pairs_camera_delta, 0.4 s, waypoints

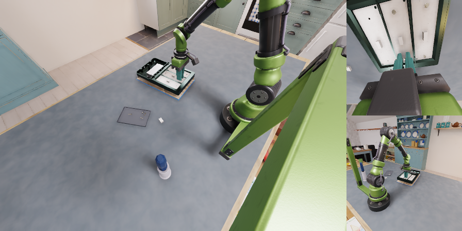R 38 -217 693, 2 55 83, 55 -70 46, 10. Camera 533, 0 -55 -84

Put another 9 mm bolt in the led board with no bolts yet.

position x=-11 y=-3 z=-27 rotation rx=+0.3 ry=+5.5 rz=+6.7
